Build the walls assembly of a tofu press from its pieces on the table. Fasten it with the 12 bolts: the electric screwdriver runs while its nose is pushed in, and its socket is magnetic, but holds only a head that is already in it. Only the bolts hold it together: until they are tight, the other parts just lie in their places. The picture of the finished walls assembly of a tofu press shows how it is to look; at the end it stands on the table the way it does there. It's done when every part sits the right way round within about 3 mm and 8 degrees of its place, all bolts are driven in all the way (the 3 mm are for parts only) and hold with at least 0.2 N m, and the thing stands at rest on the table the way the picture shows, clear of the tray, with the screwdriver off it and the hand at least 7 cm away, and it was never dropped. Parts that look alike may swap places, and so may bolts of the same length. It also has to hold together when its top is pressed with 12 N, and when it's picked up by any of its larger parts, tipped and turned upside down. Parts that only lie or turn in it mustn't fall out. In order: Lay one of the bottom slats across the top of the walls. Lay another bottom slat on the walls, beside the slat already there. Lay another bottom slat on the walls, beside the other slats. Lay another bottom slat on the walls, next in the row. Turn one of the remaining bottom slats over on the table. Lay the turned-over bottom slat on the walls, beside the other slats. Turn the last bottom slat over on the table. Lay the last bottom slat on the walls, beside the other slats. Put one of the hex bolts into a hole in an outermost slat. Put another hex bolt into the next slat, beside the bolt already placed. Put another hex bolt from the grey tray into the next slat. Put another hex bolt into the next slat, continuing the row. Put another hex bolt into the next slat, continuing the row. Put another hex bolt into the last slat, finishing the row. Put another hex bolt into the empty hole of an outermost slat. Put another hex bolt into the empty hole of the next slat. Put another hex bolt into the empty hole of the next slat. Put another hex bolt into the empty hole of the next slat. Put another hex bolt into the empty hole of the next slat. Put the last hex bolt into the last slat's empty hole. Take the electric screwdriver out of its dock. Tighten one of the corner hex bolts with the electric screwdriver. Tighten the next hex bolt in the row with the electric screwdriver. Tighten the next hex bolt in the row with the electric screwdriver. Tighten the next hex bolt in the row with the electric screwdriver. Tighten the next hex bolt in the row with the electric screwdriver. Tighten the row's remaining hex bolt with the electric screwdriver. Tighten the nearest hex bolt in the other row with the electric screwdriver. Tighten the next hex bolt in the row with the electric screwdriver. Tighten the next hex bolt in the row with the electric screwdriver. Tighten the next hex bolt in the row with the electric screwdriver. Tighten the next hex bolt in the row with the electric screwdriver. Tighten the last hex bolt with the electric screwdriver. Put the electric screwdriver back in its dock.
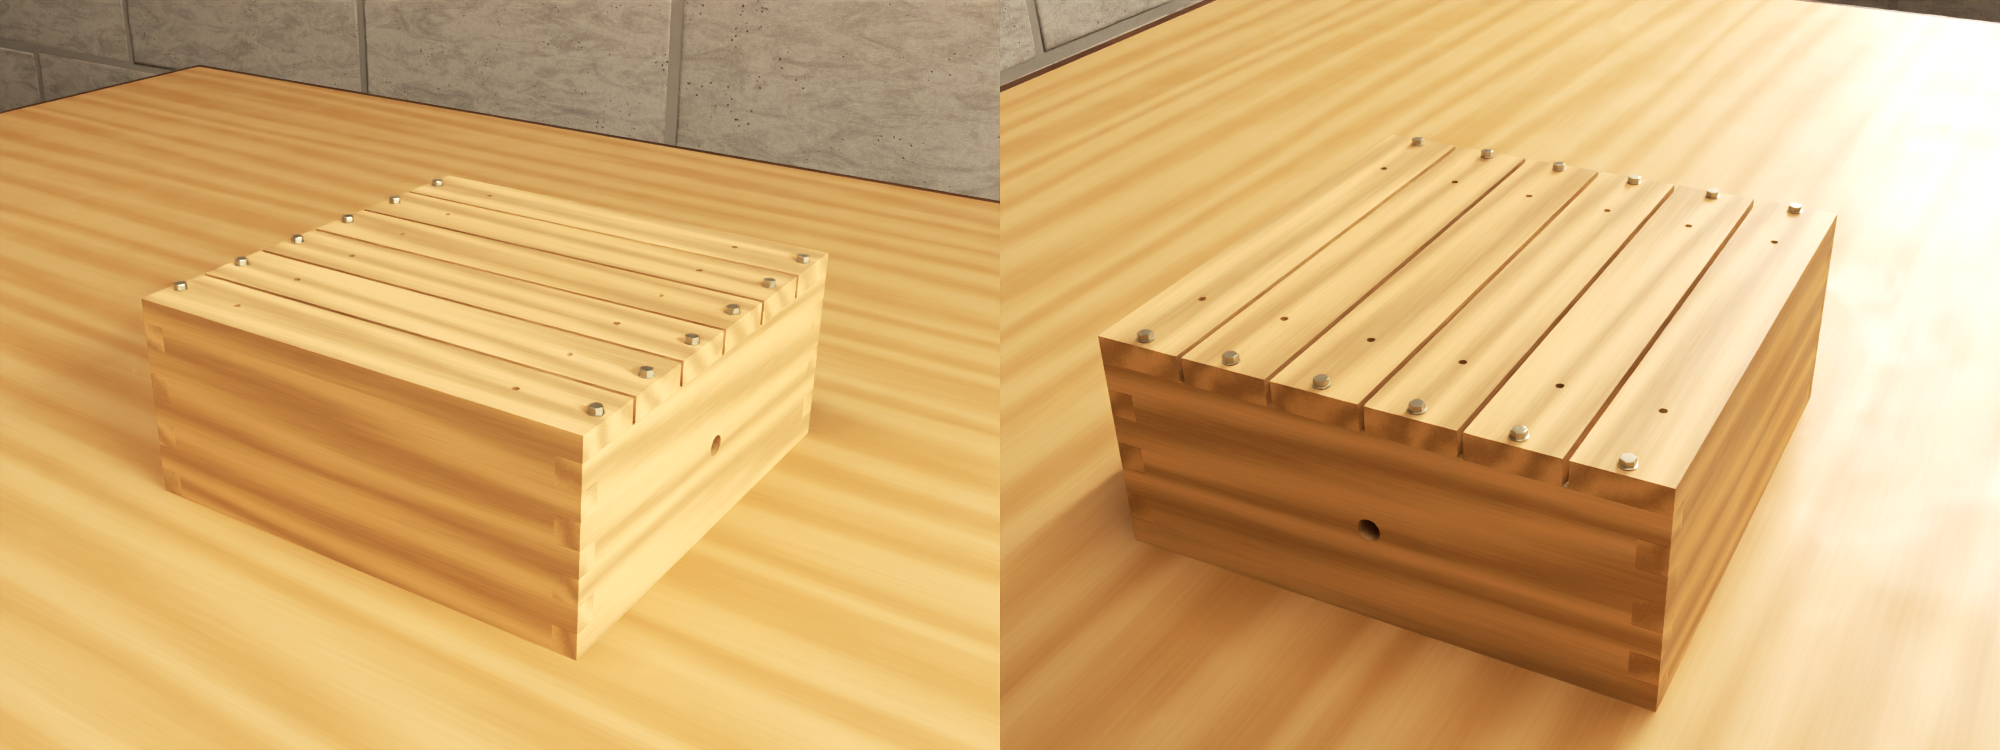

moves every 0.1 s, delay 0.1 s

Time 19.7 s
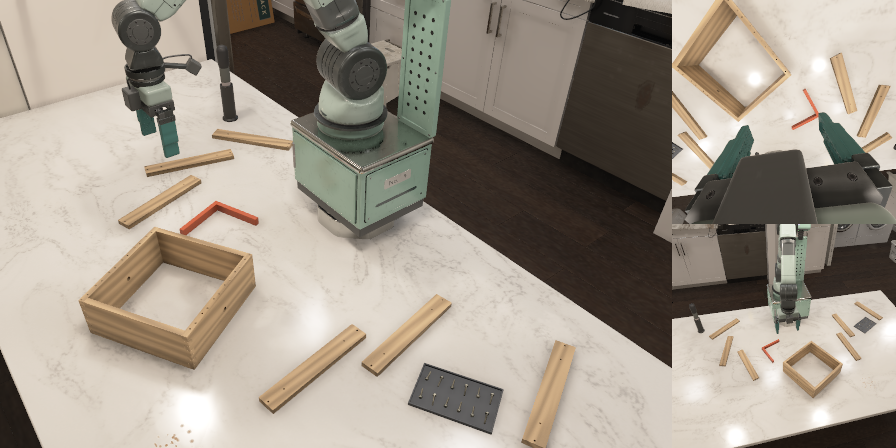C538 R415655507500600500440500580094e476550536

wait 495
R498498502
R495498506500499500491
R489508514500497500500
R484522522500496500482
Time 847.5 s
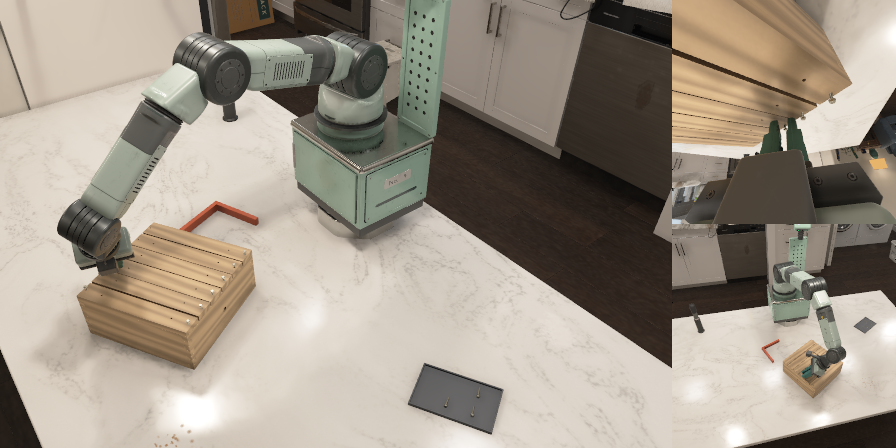C538 R391701473482582555406502466012e449607488

hold
hold
hold
hold
hold
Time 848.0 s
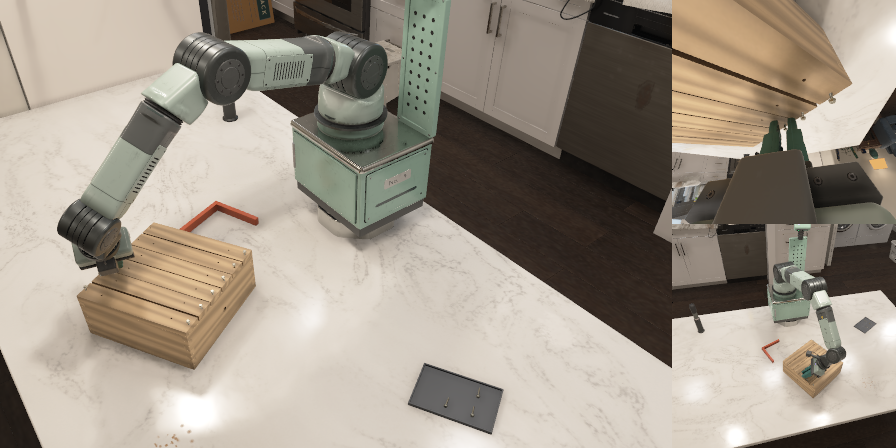C538 R391701473482582555406502466012e449607488

hold
hold
hold
hold
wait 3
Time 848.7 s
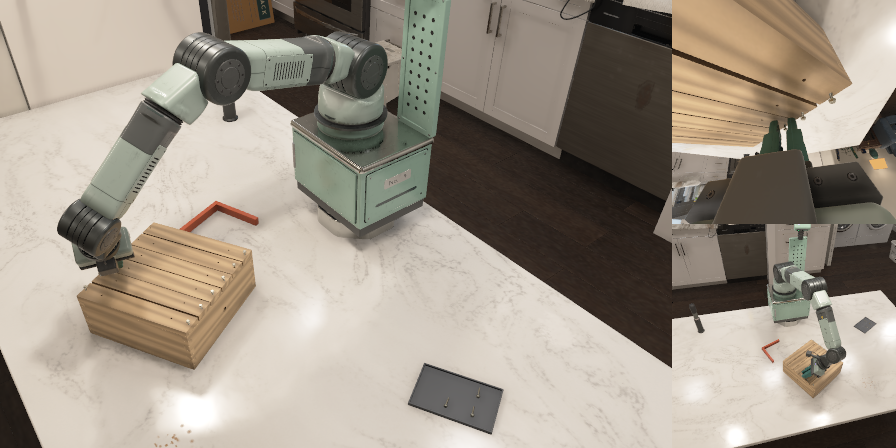C538 R391701473482582555406502466012e449607488

hold
hold
hold
hold
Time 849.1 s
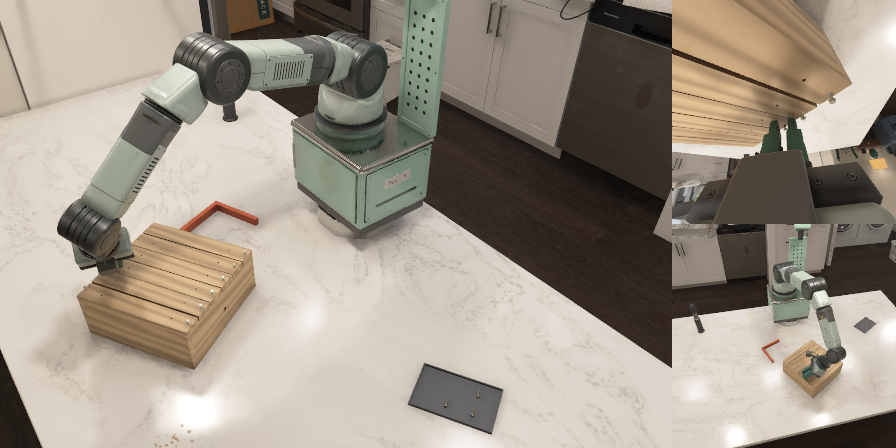C538 R391701473482582555406502466012e449607488

hold
hold
hold
hold
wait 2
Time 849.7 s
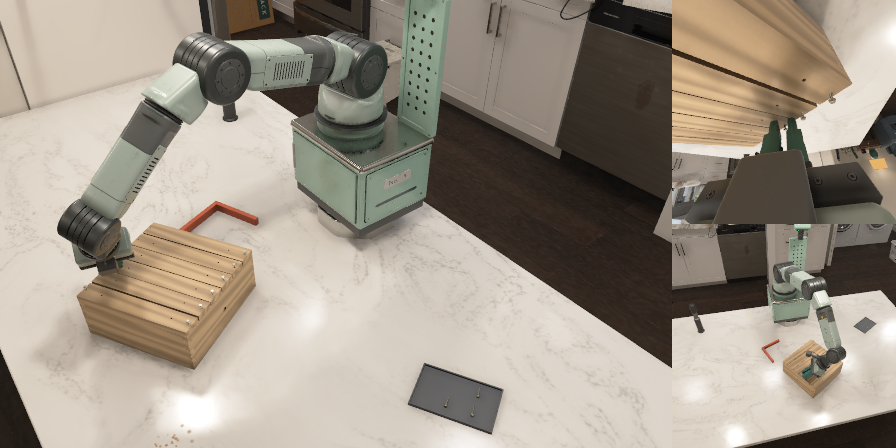C538 R391701473482582555406502466012e449607488

hold
hold
hold
hold
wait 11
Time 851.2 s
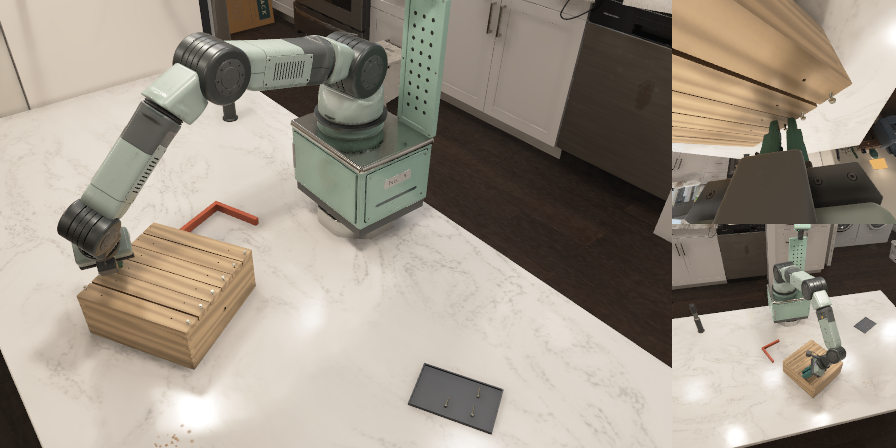C538 R391701473482582555406502466012e449607488

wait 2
R501500499
R503495496500498499500
R507490491499496498500
R512488481498493497500
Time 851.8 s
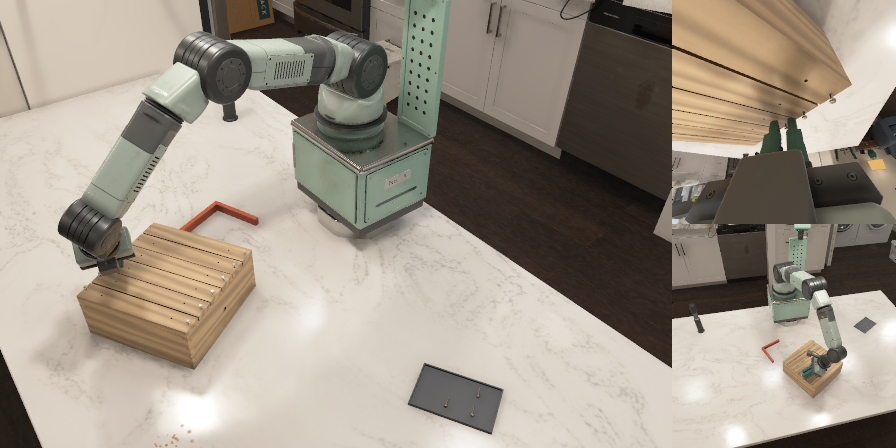C538 R392699471482582554407504464012e450606488

R518490471498489495500
R525494465498485493500
R528497464498483493500
R531498464498483493500
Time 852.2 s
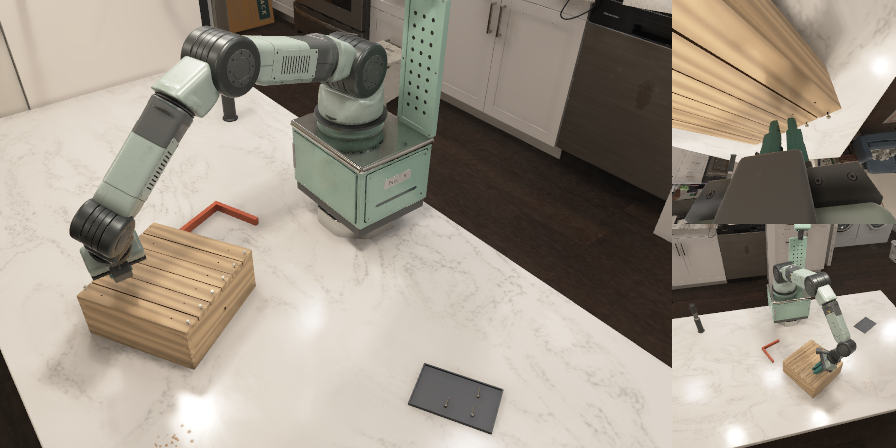C538 R400697459480585548415509448012e453603486

R532498465498483493500
R535498465498483493500
R537498465498483492500
R536499467498483492500
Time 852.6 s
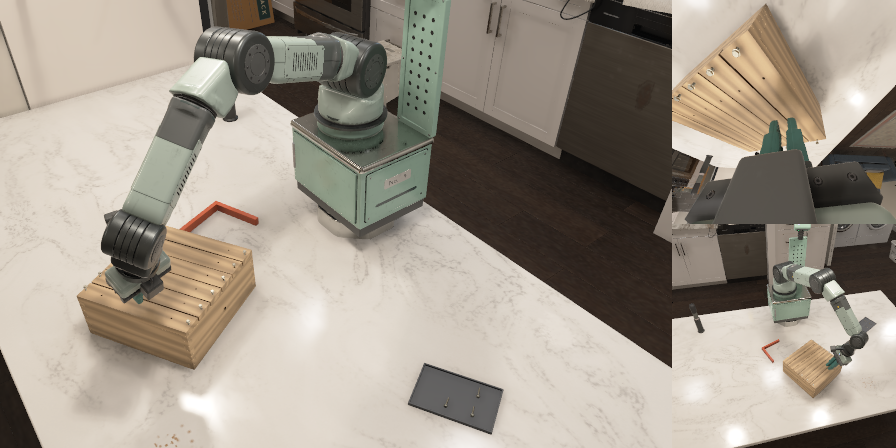C538 R414696444477589540432515428012e460601482

R536500468498482493500
R537500471498482493500
R539499473499483493500
R540498474499483493500
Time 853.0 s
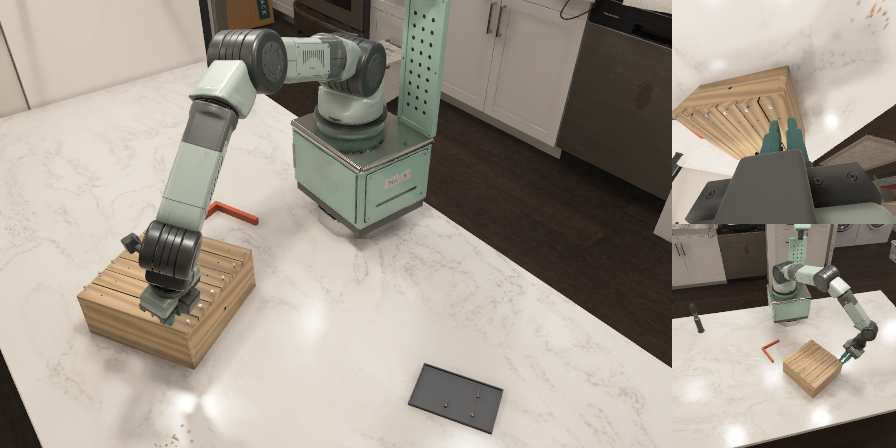C538 R430695430478592532455519413012e466600478

R542499475499483493500
R543500476499483493500
R545502477499482493500
R544503479499482493500
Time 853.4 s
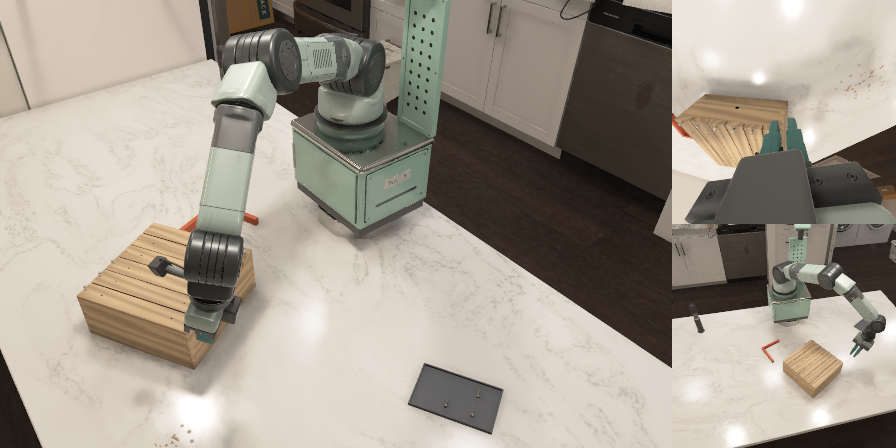C538 R448695419480595525481521404012e472600475

R544502481499483493500
R547501482499483493500
R548502484499483494500
R550502486499482494500
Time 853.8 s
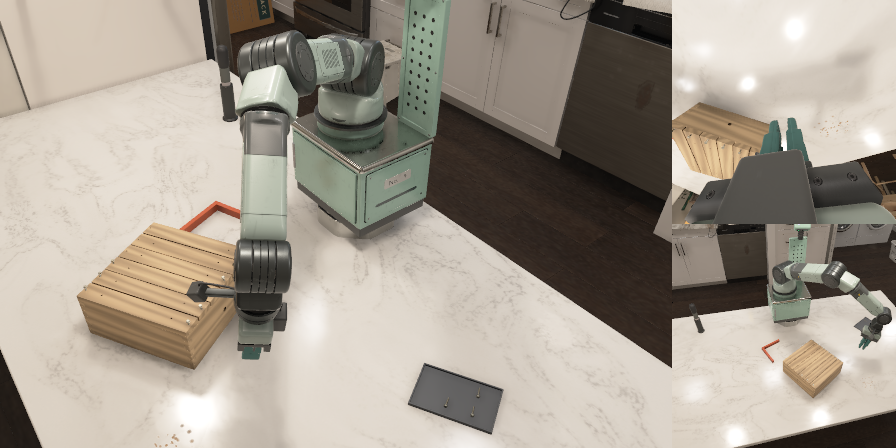C538 R470696410484597518511520403012e480601471

R549502487500482493500
R548503488500482493500
R547504490500483494500
R547505492499483494500
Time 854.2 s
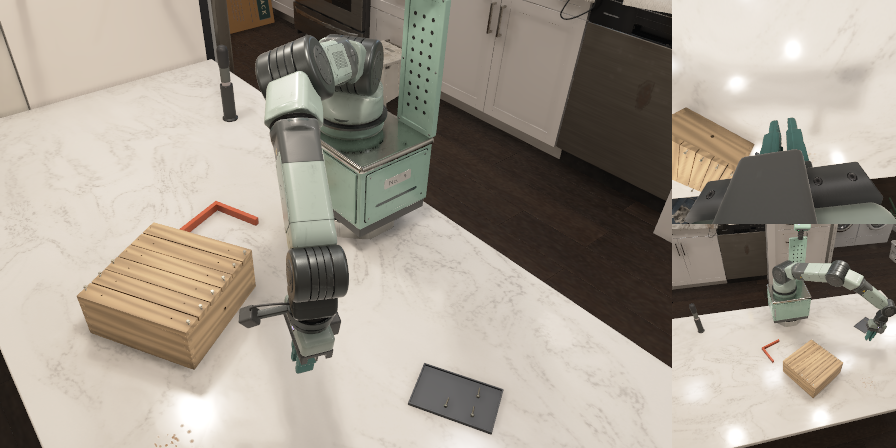C538 R488697405488598515535518408012e485602469

R549506494499482493504
R549507496500482493500
R549508497500482494500
R549511499500482494497
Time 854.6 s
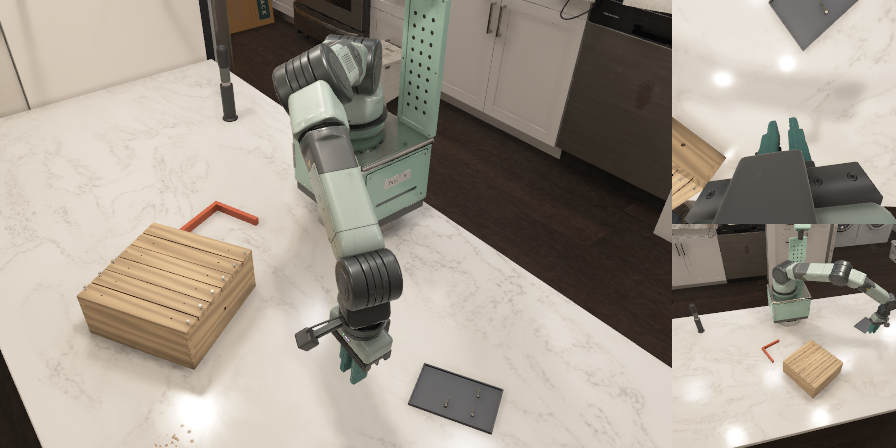C538 R509700403494599512560513421016e492605466

R549515502500482494500
R548522503500483494500
R546527504500484494500
R543532506500485494500
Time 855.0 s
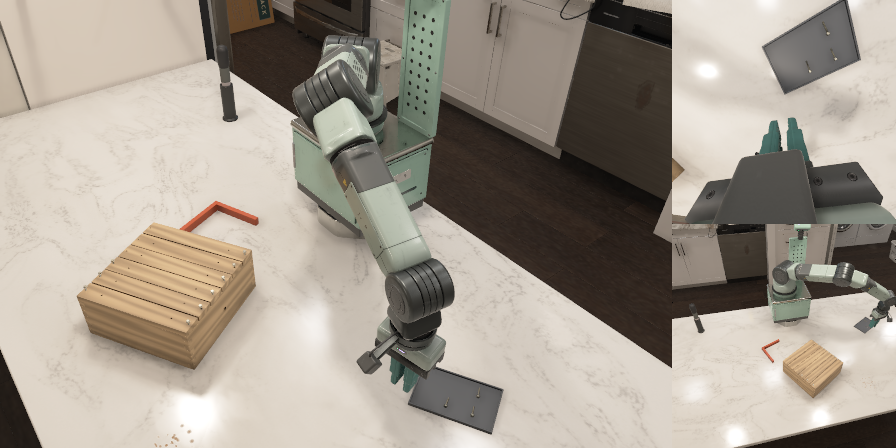C538 R532709403500599511581506441013e501613463

R538533507500487495500
R531531507500489496500
R525528506500491497500
R513519503499495498500
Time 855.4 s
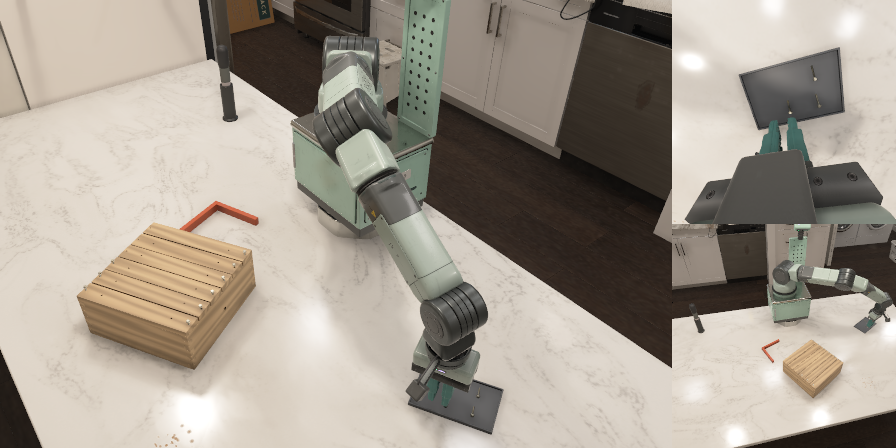C538 R544721405504599511589502455013e507621461

R506513501
R500506499
R500503500
hold
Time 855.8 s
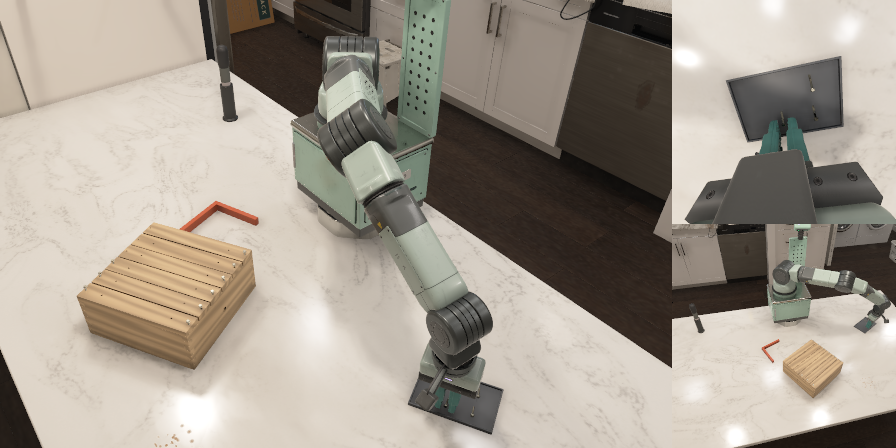C538 R547725406505599511591500458013e509626460

hold
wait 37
R500501500
R500502500
R500504501501500500500
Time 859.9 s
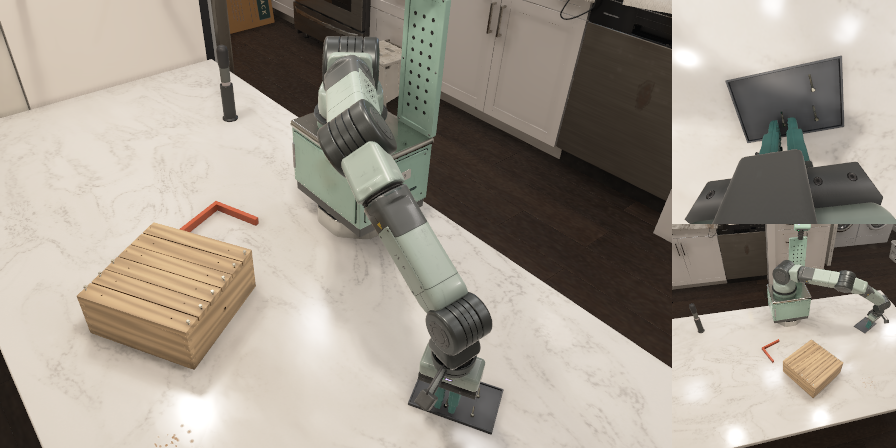C538 R547726406505599511590500457013e509626460

R500505501
R500504500
R500503500
R500503500
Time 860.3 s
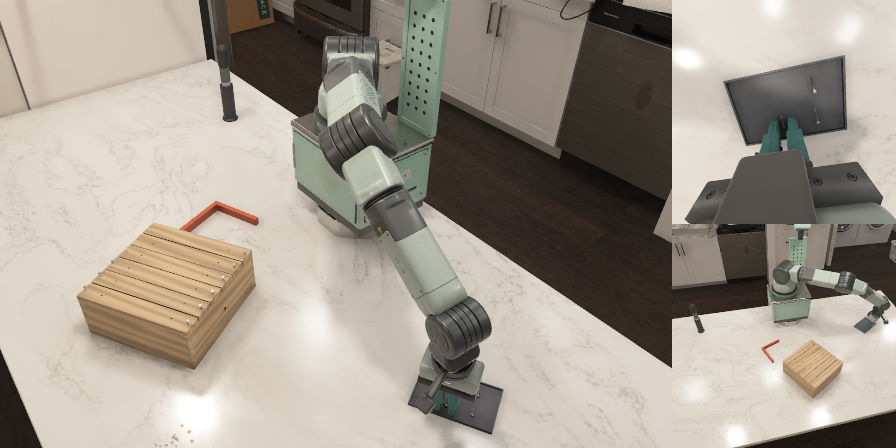C538 R547728406505599511590500457013e509628460

hold
R500502500
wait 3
R500502500500500500487
hold
hold
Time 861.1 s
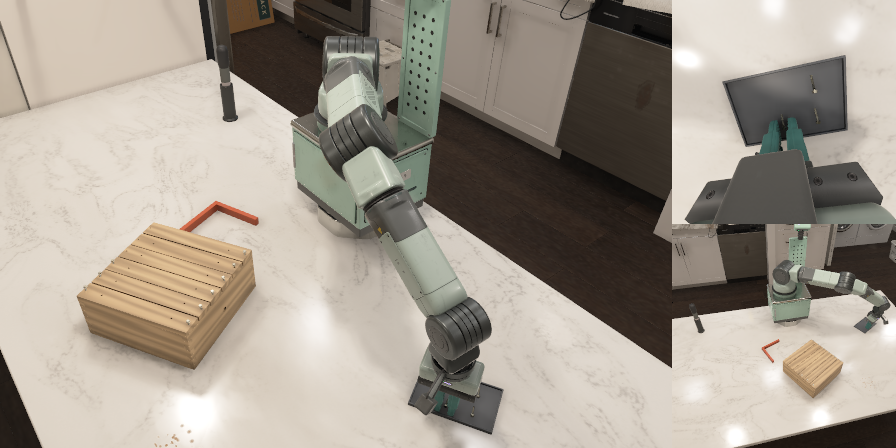C538 R547728406505599511590500457009e509628460

hold
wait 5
Re503497500
hold
hold
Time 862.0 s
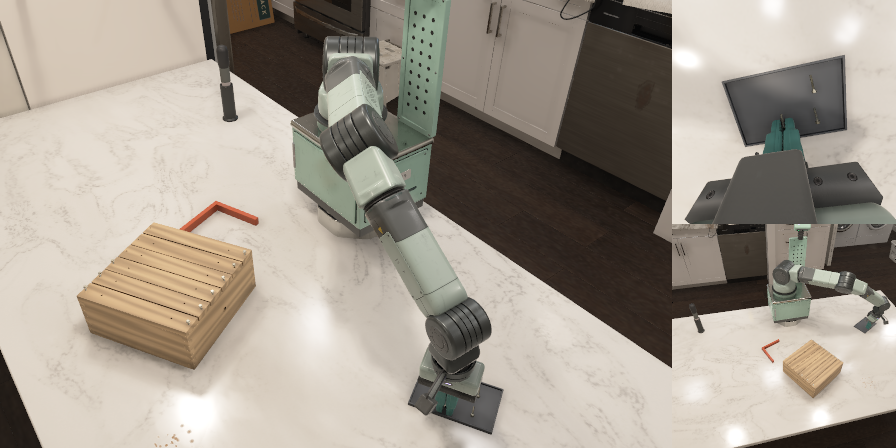C538 R547728406505599511590500457006e510628460

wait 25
R499501500
R496496500500500501500
R492489499499502502500
R482483497498504506500
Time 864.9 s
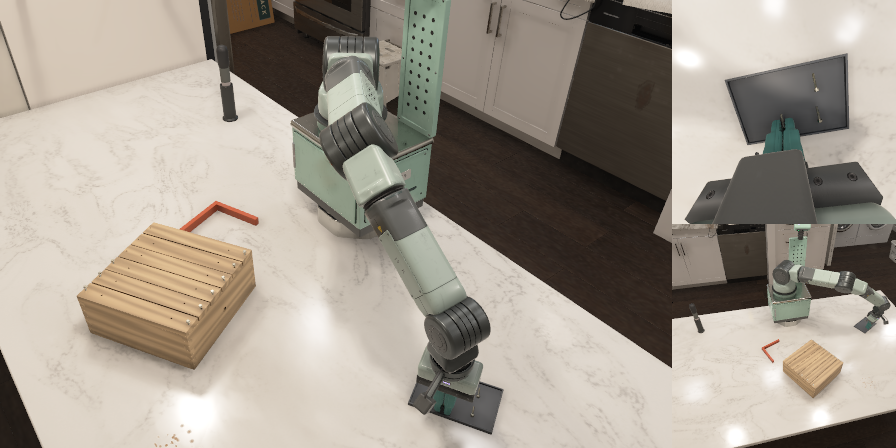C538 R545726406504599511590501456006e509625460

R472481497498507510500
R463479496498509513500
R459479496497511515500
R457478497497511516500
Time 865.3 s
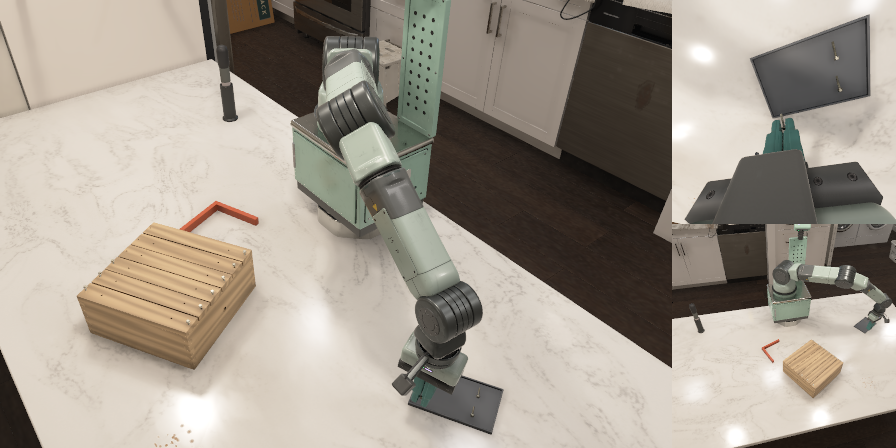C538 R533719405490599508584513447006e508618461

R458478497498511515500
R458477498498511515500
R459478500498510516500
R458479501498510516500
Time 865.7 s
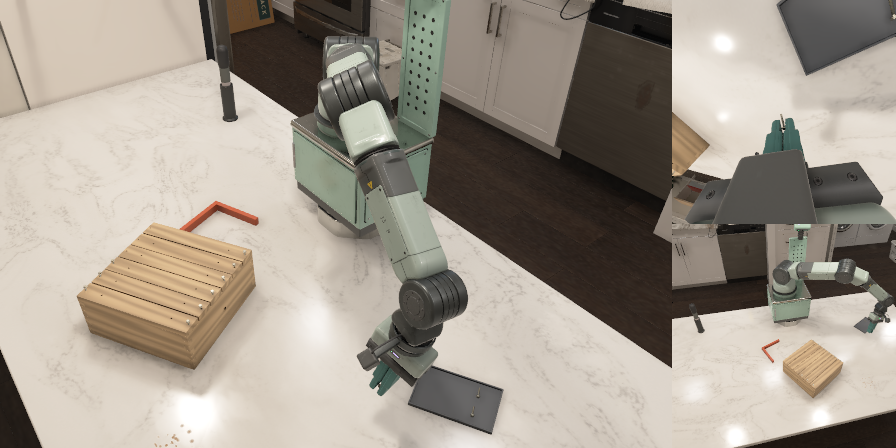C538 R513708404467594508567530432006e509608463

R457481503498511516500
R456481505498511516500
R457482506498511515500
R455482508498511515500
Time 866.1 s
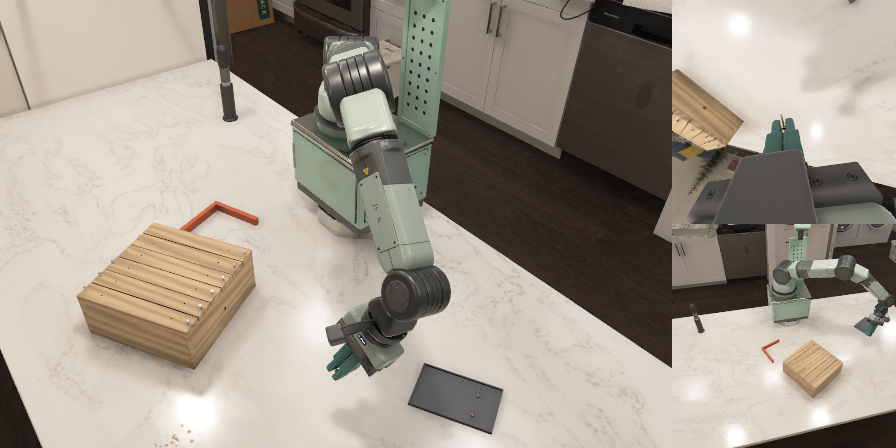C538 R495700406449585513548541422006e509605464

R454484511498512515500
R455485513498512515500
R454485514498512515500
R454487514498511515500
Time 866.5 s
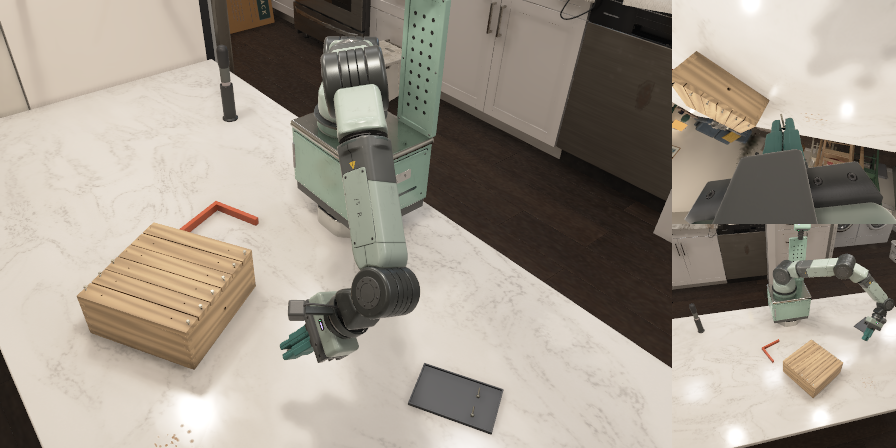C538 R475693412434572521523546414006e507603465

R452488515498511515500
R453489518497512514500
R452490521497512514500
R453494525497512513500
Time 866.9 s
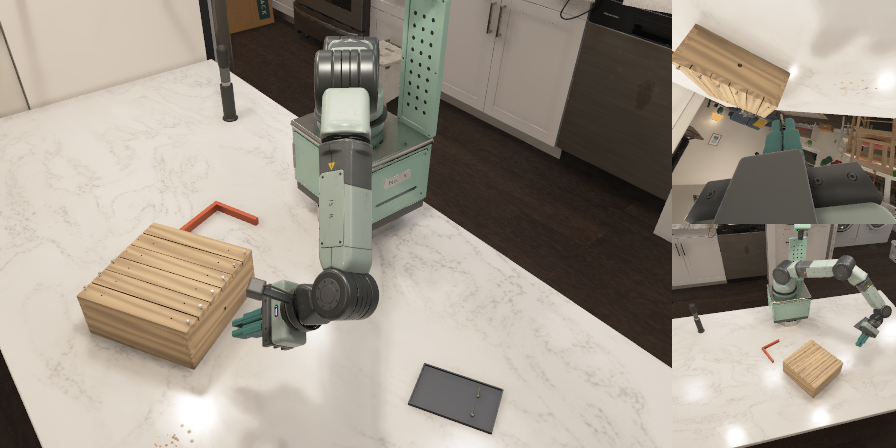C538 R457689419426560530501546411006e504603465

R454498528496512513500
R455501531495512512500
R457503532495511510500
R457504535495511510500
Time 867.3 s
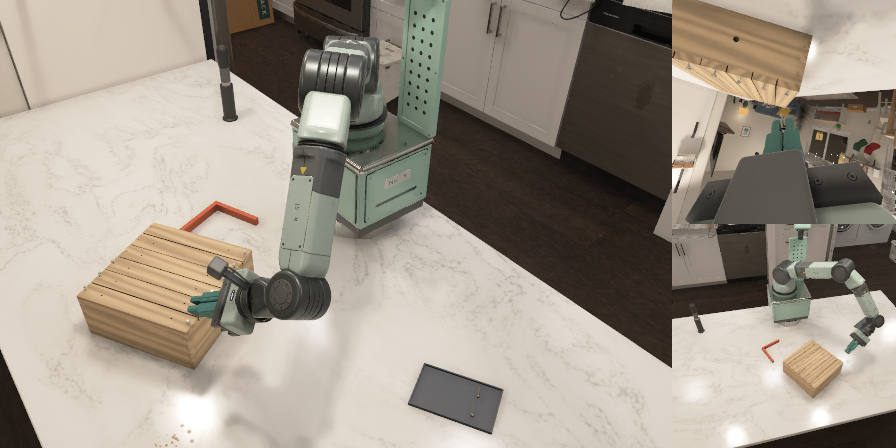C538 R437688431422548540477538410006e499604465

R459503537495511509500
R460503537495511508500
R461503537494511508500
R462504537494511507500
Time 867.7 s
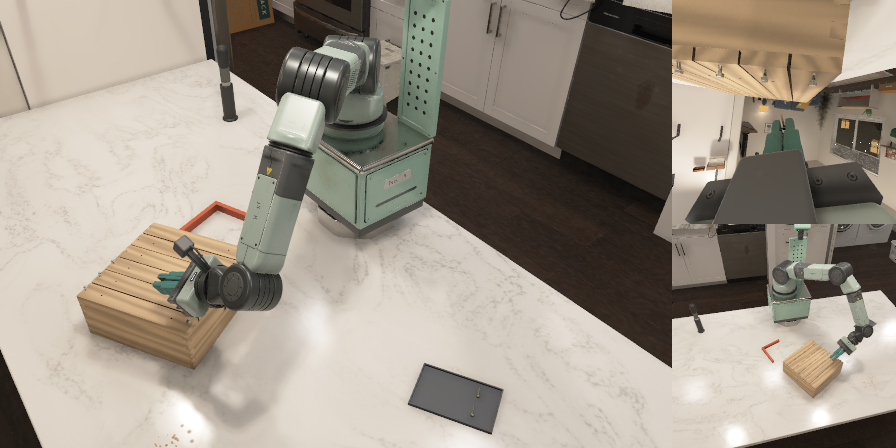C538 R420690447424541550458527413006e492605466

R462505539493511507500
R463505542493511507500
R467505543493510507500
R471504543493510507500
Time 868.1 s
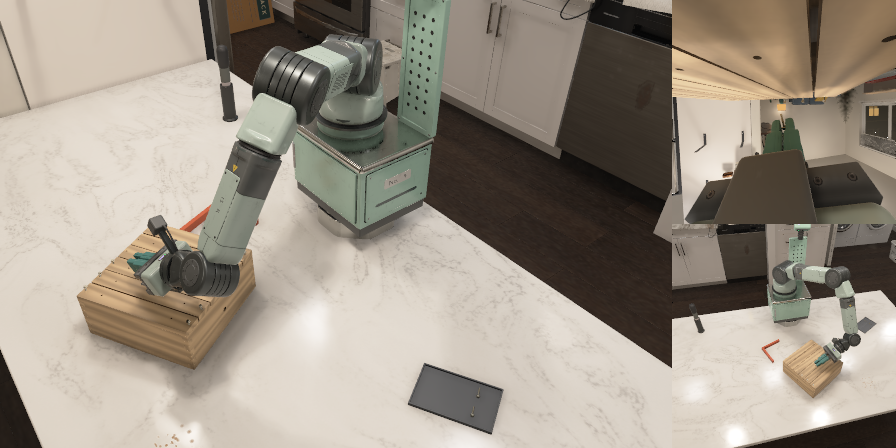C538 R403692467429538559441512420006e481606469

R475504542493510507500
R480505536494509506500
R484507528495507505500
R490508518497504503500
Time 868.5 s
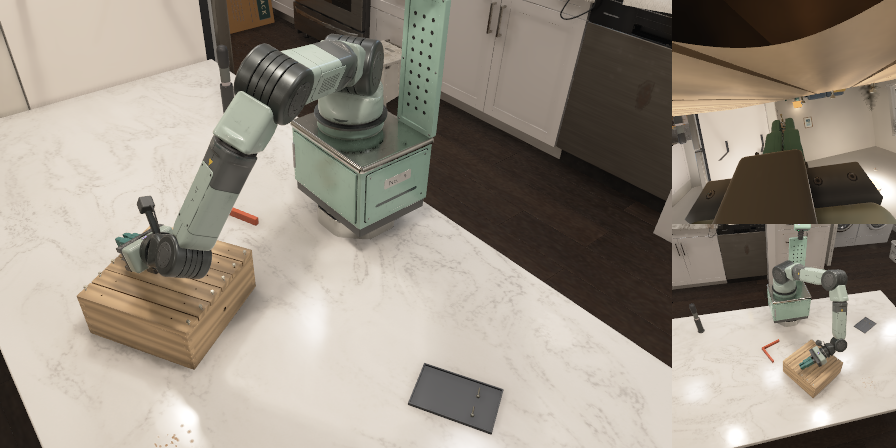C538 R395694481433537564431500427006e476607471

R495509509499502501500
R498506503
hold
hold
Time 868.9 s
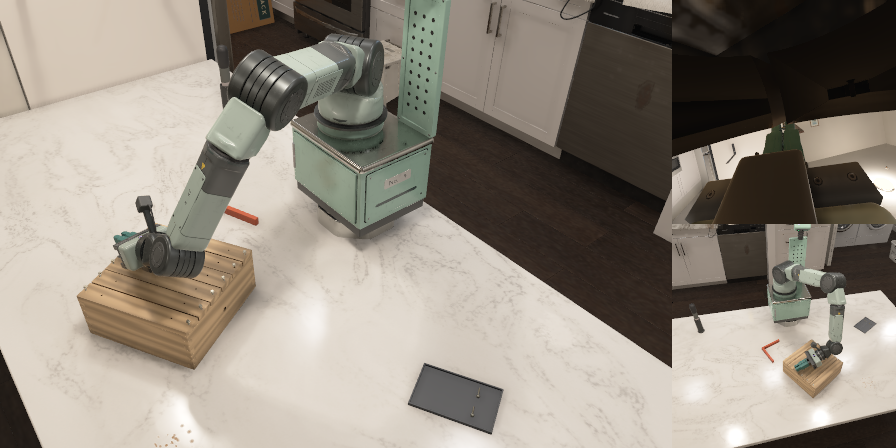C538 R393697485434537565429498430006e473609471

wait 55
R501501500
R502503500
R502504500
R501504500
R500503500
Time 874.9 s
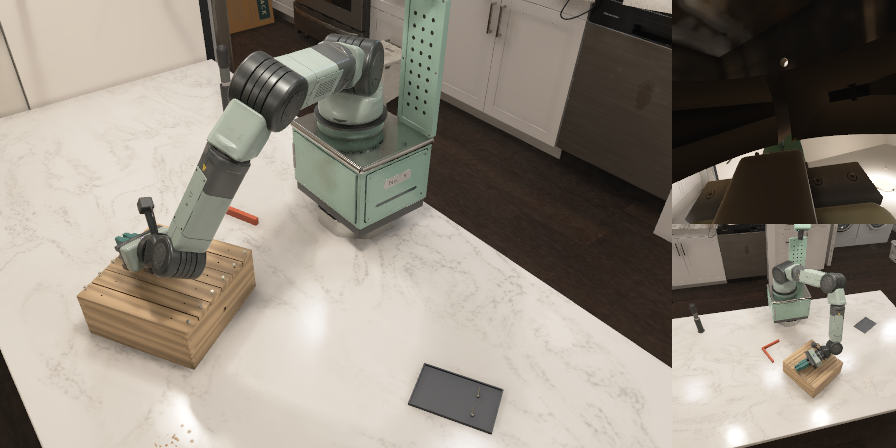C538 R393698485434537565429498430006e474610471

R500502500
R500502500
R500503500
hold
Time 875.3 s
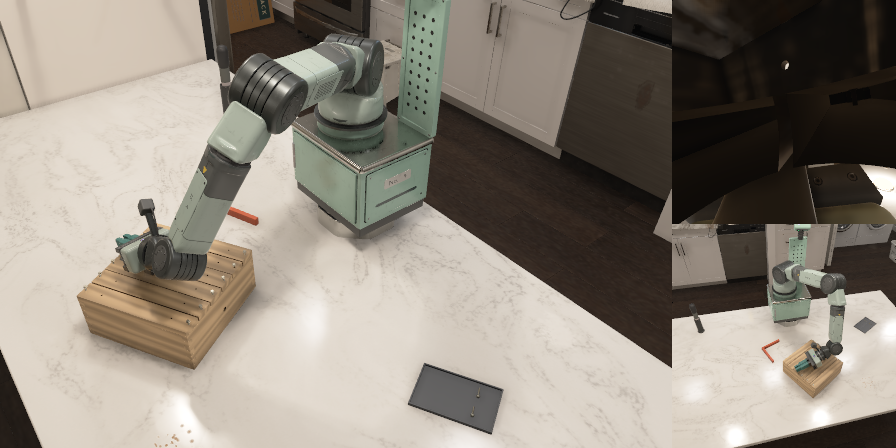C538 R393698485434537565429498430006e474611470

R500502500
hold
hold
hold
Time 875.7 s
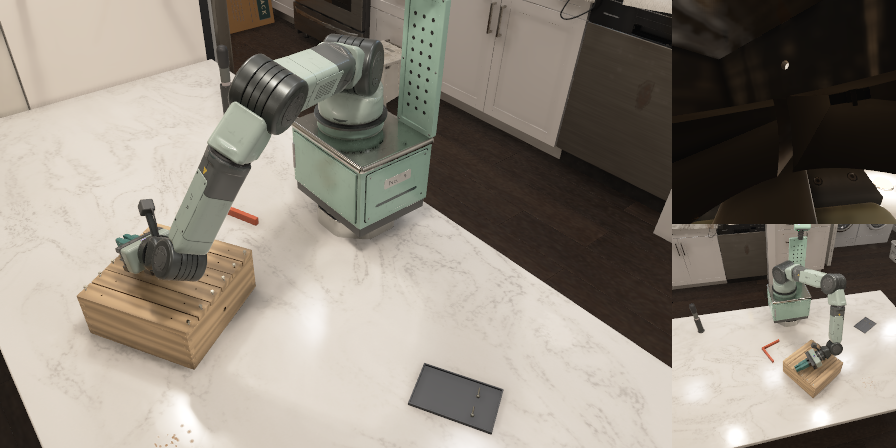C538 R393698485434537565429498430006e474611470

hold
hold
hold
hold
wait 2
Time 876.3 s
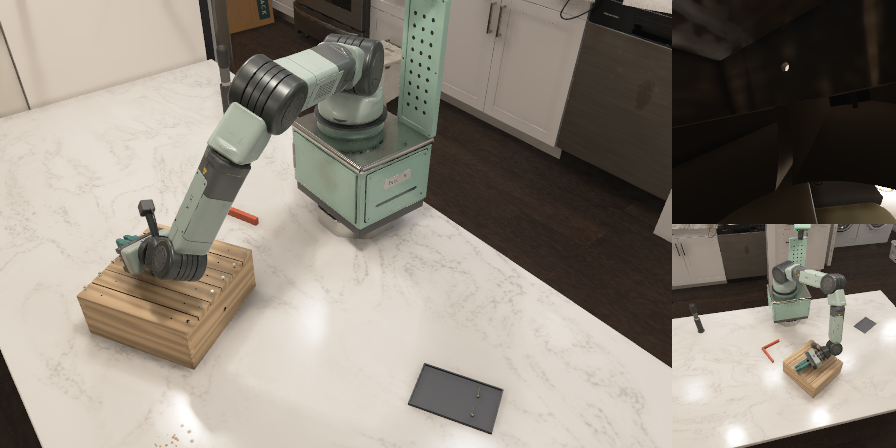C538 R393699485434537565429498429006e474611470

hold
hold
hold
hold
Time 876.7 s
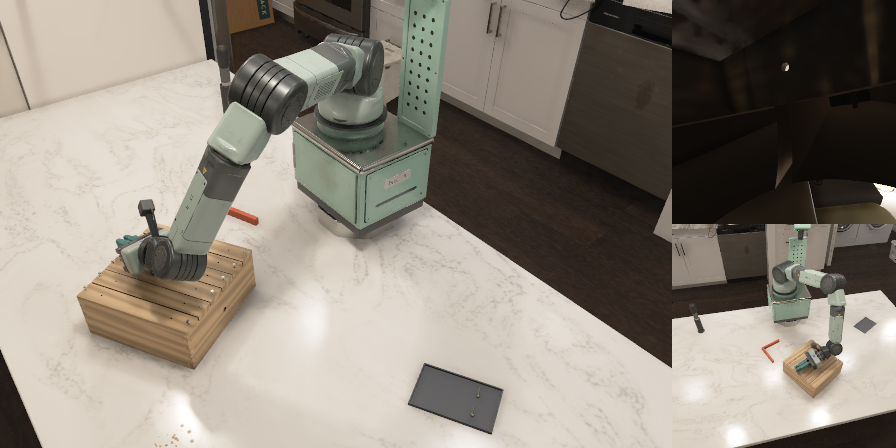C538 R393699485434537565429498429006e473611470

hold
hold
hold
hold
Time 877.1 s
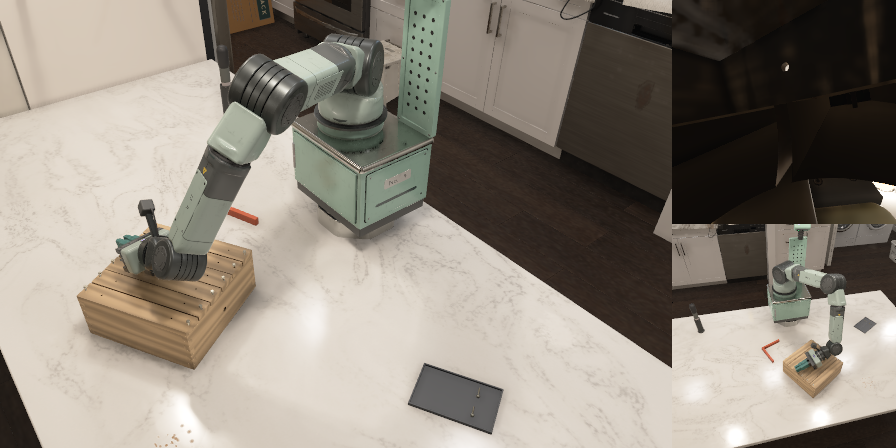C538 R393699485434537565429498429006e474611470

hold
hold
hold
hold
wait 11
